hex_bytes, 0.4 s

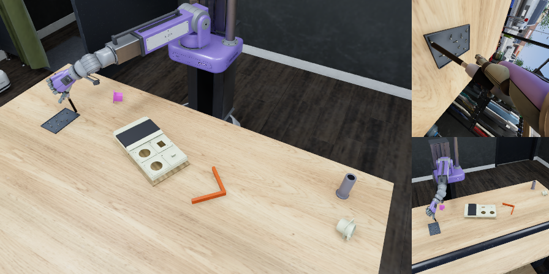R -660 883 1193, -69 47 55, -52 21 -83, 0, tips 65 96 79, 21 43 86, 5 35 81, -11 33 77, -28 38 72. Base. Camera 1021, 1 71 71, 100 -1 0

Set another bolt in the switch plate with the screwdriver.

81390499065FA7A698FFF800800800800800800800800800800800800800800800800800800
